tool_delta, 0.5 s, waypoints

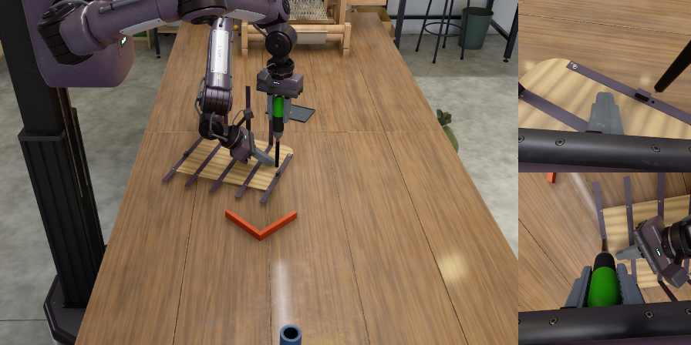R 53 690 1261, -1 100 0, -92 -1 40, 30. L 33 870 1318, 79 62 6, 6 1 -100, 0. Base. Camera 1655, 0 57 82, 100 0 0

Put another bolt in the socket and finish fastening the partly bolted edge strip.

R501499508500500500470 L499500500500500500501 B500500500
